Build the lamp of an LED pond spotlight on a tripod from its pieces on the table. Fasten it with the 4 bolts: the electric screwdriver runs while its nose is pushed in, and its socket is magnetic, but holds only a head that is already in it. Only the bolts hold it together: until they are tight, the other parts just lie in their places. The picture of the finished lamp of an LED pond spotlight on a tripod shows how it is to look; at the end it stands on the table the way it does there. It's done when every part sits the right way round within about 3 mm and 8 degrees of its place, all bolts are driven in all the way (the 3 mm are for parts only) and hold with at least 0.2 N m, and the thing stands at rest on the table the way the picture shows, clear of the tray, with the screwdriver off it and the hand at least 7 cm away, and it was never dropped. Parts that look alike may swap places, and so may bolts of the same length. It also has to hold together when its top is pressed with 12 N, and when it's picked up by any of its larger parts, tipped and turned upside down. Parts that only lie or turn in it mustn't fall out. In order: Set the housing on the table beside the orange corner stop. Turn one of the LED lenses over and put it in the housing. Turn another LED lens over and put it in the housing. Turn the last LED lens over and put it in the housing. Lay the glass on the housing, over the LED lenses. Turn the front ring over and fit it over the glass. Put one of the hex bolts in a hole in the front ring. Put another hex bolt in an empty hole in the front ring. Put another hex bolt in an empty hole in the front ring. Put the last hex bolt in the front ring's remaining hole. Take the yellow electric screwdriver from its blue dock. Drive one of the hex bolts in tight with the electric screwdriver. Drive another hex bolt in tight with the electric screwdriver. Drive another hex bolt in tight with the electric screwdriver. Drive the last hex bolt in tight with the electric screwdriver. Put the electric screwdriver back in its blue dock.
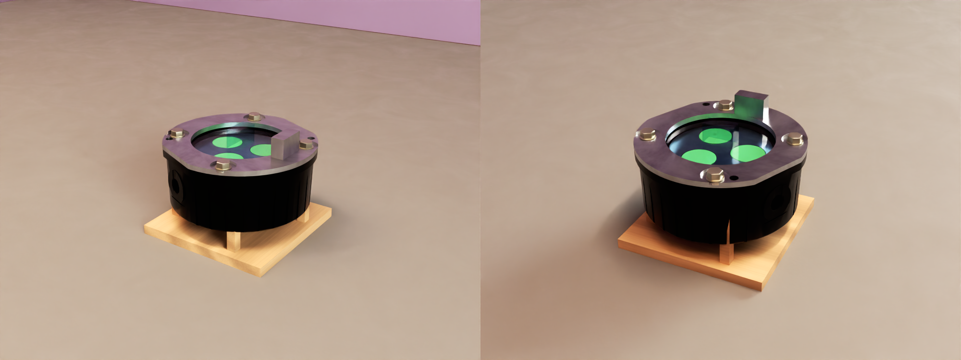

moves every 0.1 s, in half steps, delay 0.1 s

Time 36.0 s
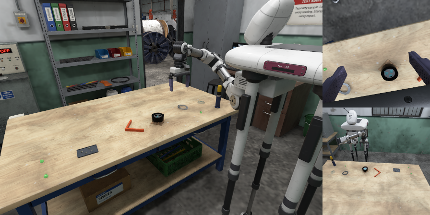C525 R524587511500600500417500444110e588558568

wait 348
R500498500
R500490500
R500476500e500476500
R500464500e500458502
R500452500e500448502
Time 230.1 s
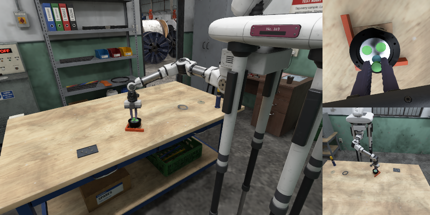C525 R448648534500600493600500497018e534562548

hold
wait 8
R500502500
R500508500
R500514500
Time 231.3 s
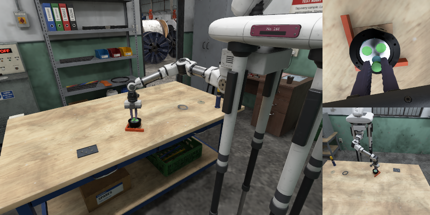C525 R448648534499600493600500497018e534562548

R500518500
R500520500
R500516500
R500510500
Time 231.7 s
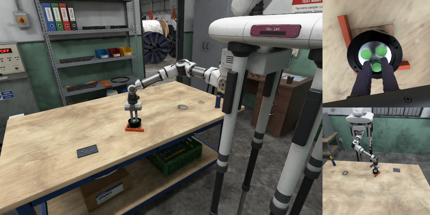C525 R448652534500600493600500497018e533564548

hold
R500502500
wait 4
R500500500500500498515
R500500500500500498507
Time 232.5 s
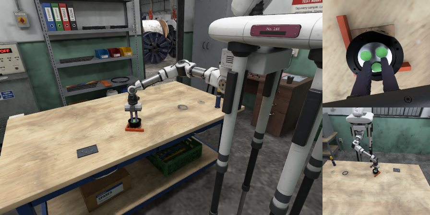C525 R448653534500600493600500497018e533565548

hold
hold
hold
hold
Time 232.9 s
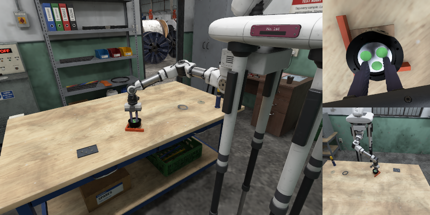C525 R448653534500600493600499497025e533565548

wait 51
R500498500
R500492500
R504480502
R510466506500498500500
R527464521500492500504
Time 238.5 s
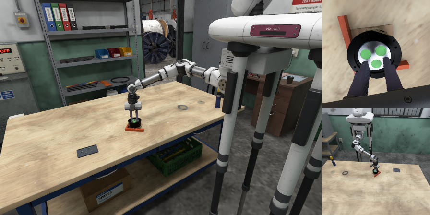C525 R449648534500600493600500498025e534562549

R553476544502484500500
R572486558502478500500
R582492565500474500497
R584494565500474500500
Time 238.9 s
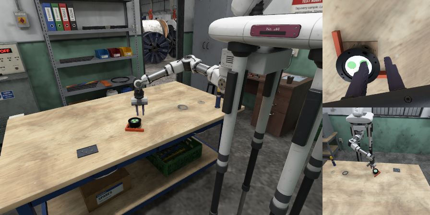C525 R463645545501600494599500513029e548558556

R582494565500474500500
R582494565502474500500
R584496565502476500503
R586498565500476498500
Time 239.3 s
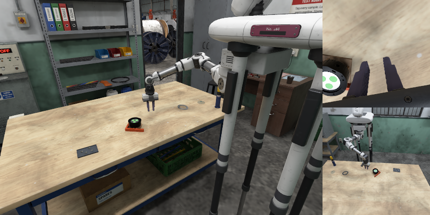C525 R479643557501600496595500530026e561555560

R584500565500474498500
R582500567502474500500
R584500565502476500497
R586500565500476500500
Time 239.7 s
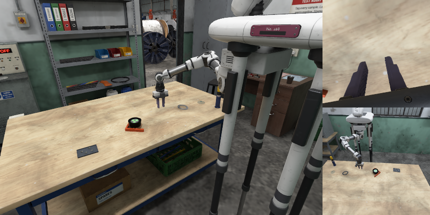C525 R497643572502600497588500547032e578554563

R584502565500474500500
R584502565502474500500
R584500565502476500500
R584500565500476500500
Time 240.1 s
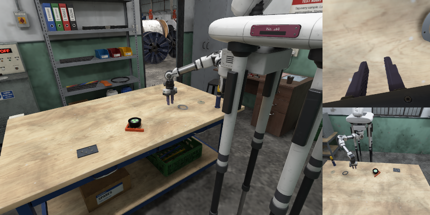C525 R516644585502600498578500563029e594553562

R584502565500474500500
R582504565502474500500
R582504565502476502504
R584504565500476502500
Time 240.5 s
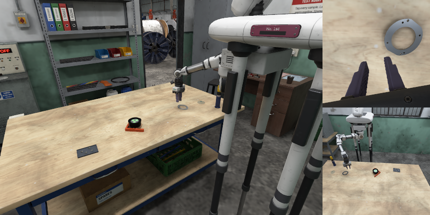C525 R534644599502600499564500577029e606554560

R584506563500474500500
R582506563502474500500
R582506563502474500500
R584508565500476500500
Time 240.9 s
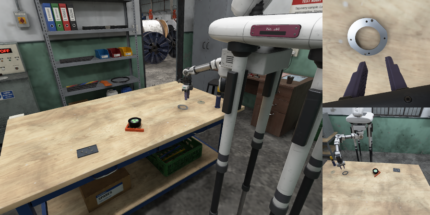C525 R555645615501600500546500589033e617558557

R584510565500476500500
R582512565502474502500
R582512565502474502503
R578514562502476500500
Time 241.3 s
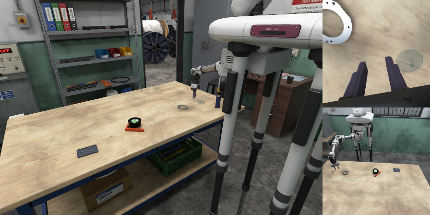C525 R571647627500600500531500595033e620562557

R570520556502478500500
R559522544500482500500
R543524531500488500494
R523522519502492500500
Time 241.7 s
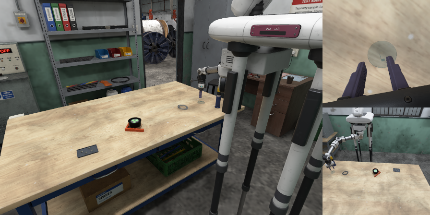C525 R585652638500600499517501599036e619568557

R508516508
R502510502500500498504
R500504500
R500500500500500500500
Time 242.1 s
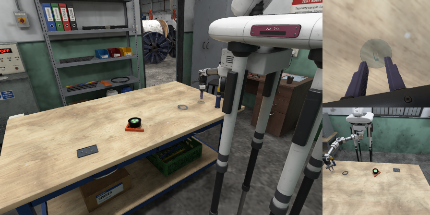C525 R587655639500600500515500599030e618572558

hold
R500500500
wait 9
R500500500500500500497
R500504500
R500512500500500500490
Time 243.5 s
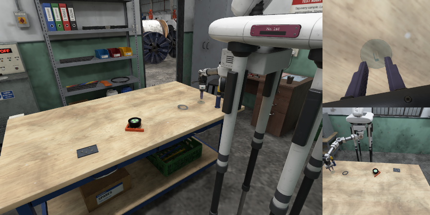C525 R587655639500600500515500599030e618572558

R500524498
R502536498
R502538500500502500500
R500530500
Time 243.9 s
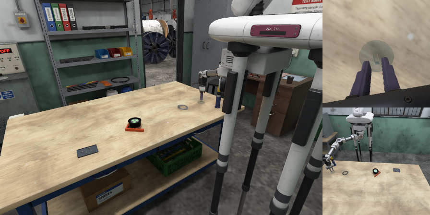C525 R587661639500600500515500599020e616576558

R498518500
R498512500
R500506500
hold
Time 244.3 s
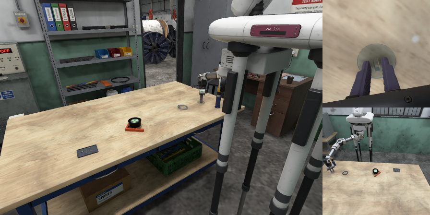C525 R587664639500600500515500599020e615577558

R500500500500500500480
hold
R500500500
hold
hold
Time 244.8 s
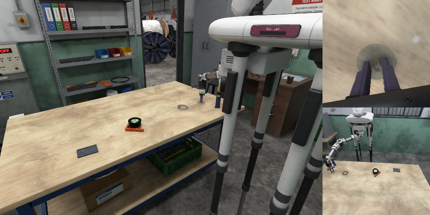C525 R587665639500600500515500599013e615578558

hold
hold
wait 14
R500494500
R500488500
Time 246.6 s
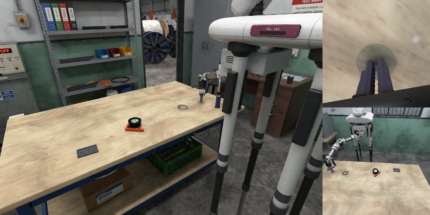C525 R587665639500600500515500599007e615578558

R496472496500498500500
R488456492500496500500
R467448477500488500500
R443448458500482500500
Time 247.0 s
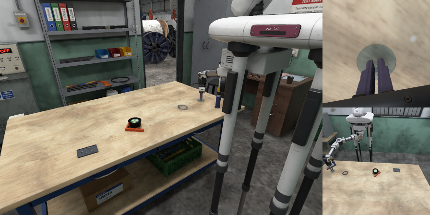C525 R585657638500600500513500599007e618574558

R428456446500476498500
R422466440498474498500
R418474437498474498500
R416478437498472500500
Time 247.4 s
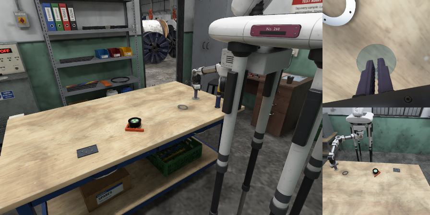C525 R567648624502600501493499600007e620563557

R416482437500472500500
R416484437500472498500
R416486437500472498500
R416488437498472498500
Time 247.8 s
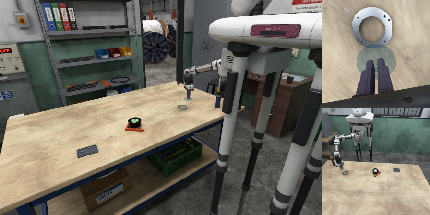C525 R549644611503600501471499596007e616559558

R418490437500472500500
R416490437500472500500
R416492437500474500500
R416494437500472498500
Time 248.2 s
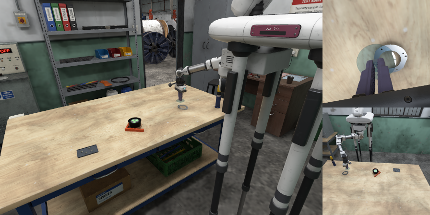C525 R533643599503600502454500589007e610557560

R416494437500472498500
R414496437500472500500
R414498435500472500500
R414498435500472500500
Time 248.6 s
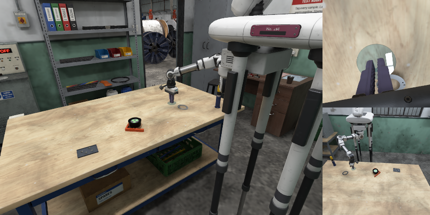C525 R514642586503600503437500577007e598556562

R416496435502472500500
R416496435502472498500
R416498435502472498500
R416500437500472500500
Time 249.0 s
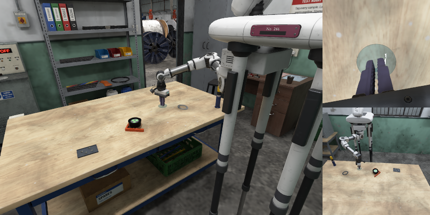C525 R495641572504600505422500562007e582556563

R416500437500472500500
R416500435502472500500
R416504435502472500500
R416506437502472500500
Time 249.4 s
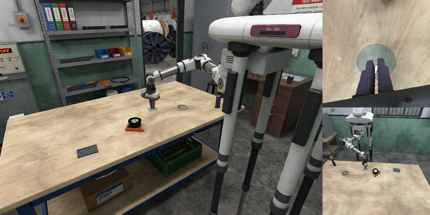C525 R477641558503600506410500544007e564558561

R416506437502474500500
R416506437502474500500
R420508441502474502500
R428512448500476502500
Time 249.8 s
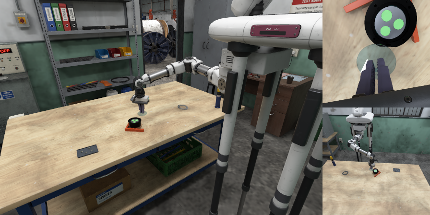C525 R459643544502600508403500526007e546561555

R445514458500482500500
R463516471502488500500
R480514485
R494512496500498502500
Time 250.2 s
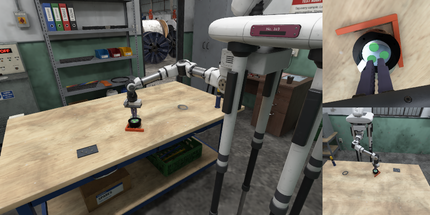C525 R448646536501600509401500514007e533565548

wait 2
R500500500
hold
R500500500500500498500
hold
